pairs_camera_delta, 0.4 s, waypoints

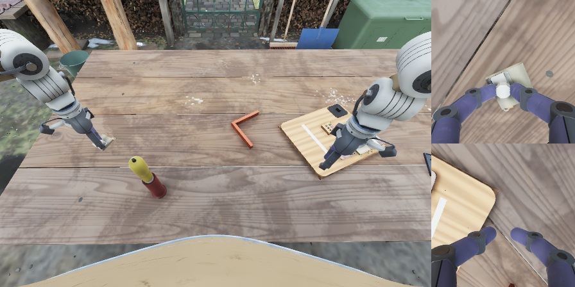R 321 48 528, 0 55 84, -64 64 -42, 16, tips 0 -16 146, 0 16 146. L -386 -7 607, -1 54 84, -64 -65 42, 12, tips 0 15 145, 0 -14 146. Base. Head 0 57. Camera 587, 0 -54 -84

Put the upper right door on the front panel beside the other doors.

R: position x=+0 y=+0 z=+0 grip=-1 index index_x=+0 index_y=+0 index_z=+0 | L: position x=+89 y=-15 z=+0 rotation rx=-0.1 ry=-14.6 rz=-22.5 grip=-12 thumb thumb_x=+0 thumb_y=-6 thumb_z=-2 index index_x=+0 index_y=+10 index_z=-4 | base forward=+0 left=+0 turn_left=+0.0
